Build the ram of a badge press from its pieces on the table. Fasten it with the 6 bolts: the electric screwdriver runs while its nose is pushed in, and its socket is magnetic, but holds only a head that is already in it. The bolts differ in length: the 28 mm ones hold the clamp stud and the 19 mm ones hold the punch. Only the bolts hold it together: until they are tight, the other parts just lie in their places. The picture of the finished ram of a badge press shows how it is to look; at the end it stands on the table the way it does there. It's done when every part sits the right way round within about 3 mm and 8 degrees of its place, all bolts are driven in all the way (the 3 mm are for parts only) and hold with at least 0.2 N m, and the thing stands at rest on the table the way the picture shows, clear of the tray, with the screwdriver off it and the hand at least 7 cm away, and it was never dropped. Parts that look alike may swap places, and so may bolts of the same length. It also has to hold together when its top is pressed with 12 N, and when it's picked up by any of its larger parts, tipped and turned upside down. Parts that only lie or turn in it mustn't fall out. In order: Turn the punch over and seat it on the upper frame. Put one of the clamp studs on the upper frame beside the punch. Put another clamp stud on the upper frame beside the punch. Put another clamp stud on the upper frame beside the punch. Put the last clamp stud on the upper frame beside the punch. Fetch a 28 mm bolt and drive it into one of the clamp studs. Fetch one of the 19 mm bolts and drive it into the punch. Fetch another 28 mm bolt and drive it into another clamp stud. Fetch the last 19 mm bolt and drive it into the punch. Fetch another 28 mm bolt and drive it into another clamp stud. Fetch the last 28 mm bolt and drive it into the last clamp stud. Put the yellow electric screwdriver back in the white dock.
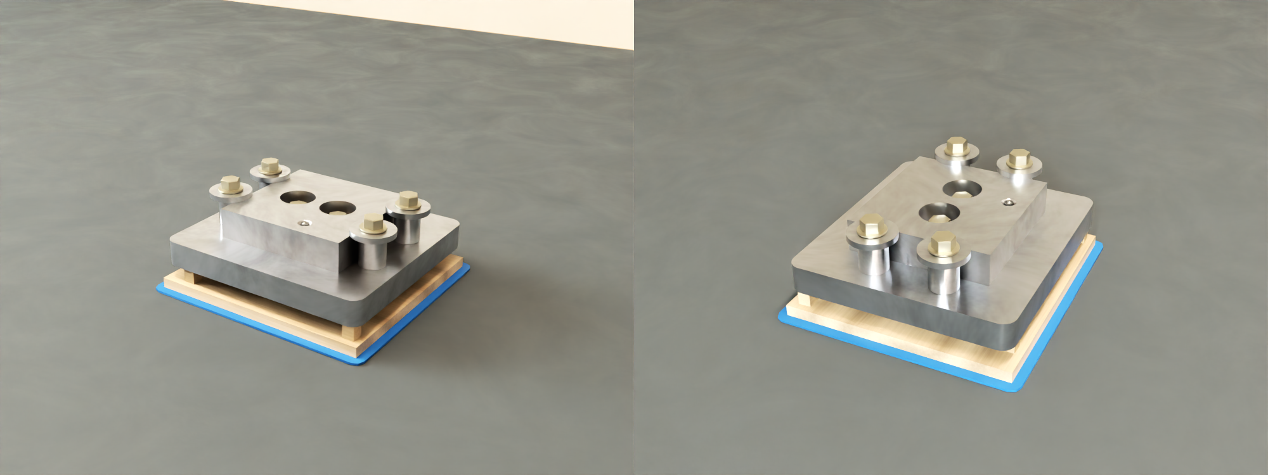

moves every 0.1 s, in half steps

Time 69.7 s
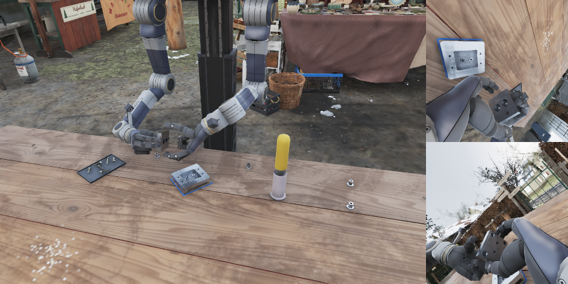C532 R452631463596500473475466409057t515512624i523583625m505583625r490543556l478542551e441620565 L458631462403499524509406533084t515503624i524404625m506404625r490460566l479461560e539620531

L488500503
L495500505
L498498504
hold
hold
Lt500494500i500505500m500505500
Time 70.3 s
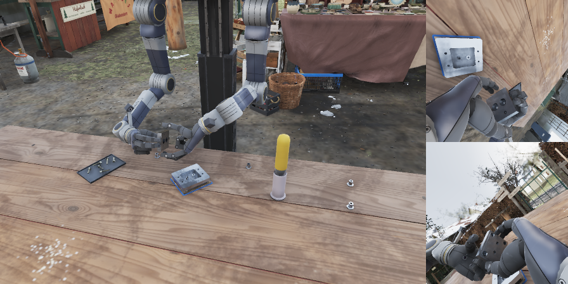C532 R452631463596500473475466409057t515512624i523583625m505583625r490543556l478542551e441620565 L456631462403499524509406533084t515503624i524404625m506404625r490460566l479461560e539620531

hold
Lt500494500i500505500
Lt500494500i500505500m500505500
Lt500494500i500505500m500505500
Lt500495500i500505500m500505500
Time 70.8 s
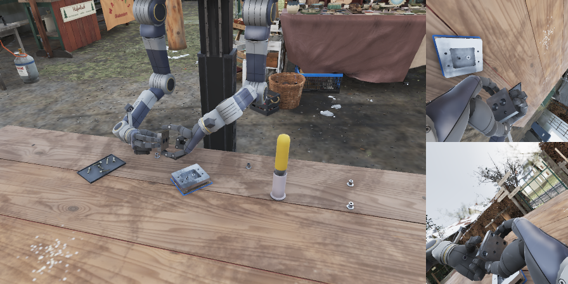C532 R452631463596500473475466409057t515512624i523583625m505583625r490543556l478542551e441620565 L456631462403499524509406533067t515494624i524412625m506412625r490460566l479461560e539620531

Lt500495500i500505500m501505500
Lt500495500i500505500m501505500
Rt504538490 Lt500495500i500505500m500505500
Lt500501500i499500500m500501500
Lt500488499i499506500m500506499r500500499l500500499
Lt501474496i499512499m500512497r500500497l501500497
Lt503463492i499519498m499518496
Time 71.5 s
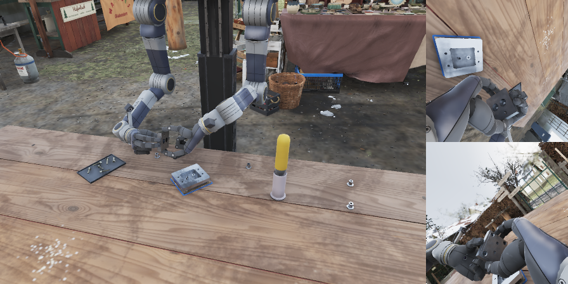C532 R452631463596500473475466409057t515512624i523583625m505583625r490543556l478542551e441620565 L456631462403499524509406533057t515488624i523416625m506416626r490460565l479461559e539620531

Lt503465492m499518496r500500497
Lt503464491i499520497m499520495r500500497l501500497
hold
Lr500500497
Lr500499497l500500498
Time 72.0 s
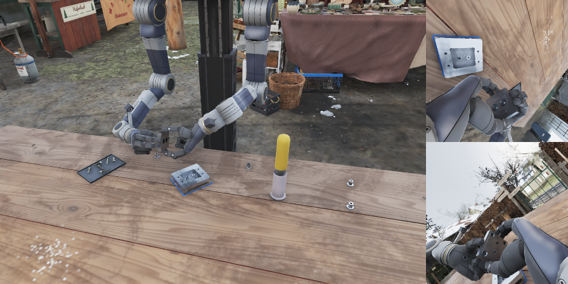C532 R452631463596500473475466409057t515512624i523583625m505583625r490543556l478542551e441620565 L456631462403499524509406533054t515487625i524417625m506417625r490460560l479461555e539620531

Ll500500498
Lr500499497l500499498
hold
Lr500499498l500499499
Ll500499499
Lr499499499
Lr499499499l500499499
hold
hold
Lr500499500
hold
Ri499481498
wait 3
Rm501483496
hold
R498498502t502520497i499490499m500491498
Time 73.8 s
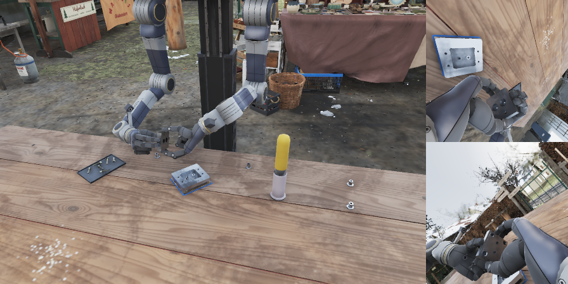C532 R452631463596500473475466409057t515512624i523583625m506583625r490543556l478542551e441620565 L456631462403499524509406533054t515487625i524417625m506417625r490457556l478459551e539620531

R493498505t499500500i499500500m499500500
R481496508t500499500i500502500m499501500 Li498520497
R465496514t500498500i500503500m500503500 L504498500
R457498515t501498500i500504500m500504500 L510498499498500498500
R455500513502500504500t501489499i500510500m500510500r500498503l501498502 L514496496497500494500
